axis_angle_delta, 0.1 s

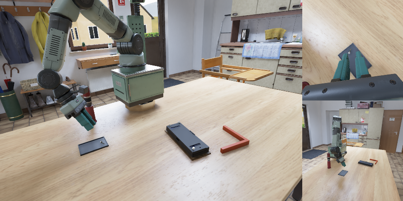R 250 -376 865, 28 39 -88, 82 -57 0, 18. Camera 888 -491 1195, -78 50 -37, 56 82 -6

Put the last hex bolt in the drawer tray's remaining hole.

position: -0.1 1.0 -0.5; rotation: 0.48 -0.45 -0.75 16.0
